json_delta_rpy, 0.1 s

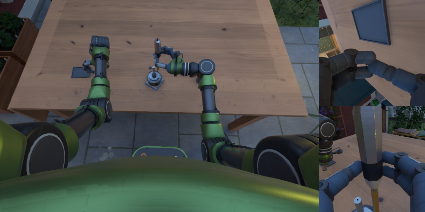R 590 22 231, 69 72 -11, 72 -69 2, 22, tips 0 -19 144, 12 20 146, -12 20 145. L 590 432 62, -5 79 -61, -25 -60 -76, 0, tips 0 4 128, 12 -4 130, -12 -4 130. Base. Camera 91 2 825, 36 1 -93, 3 -100 0

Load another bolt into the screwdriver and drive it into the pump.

{"right": {"grip": 0.06}, "left": {"position": {"x": 2.2, "y": 7.4, "z": -1.6}, "rotation": {"roll": -3.2, "pitch": -2.6, "yaw": 5.3}}}
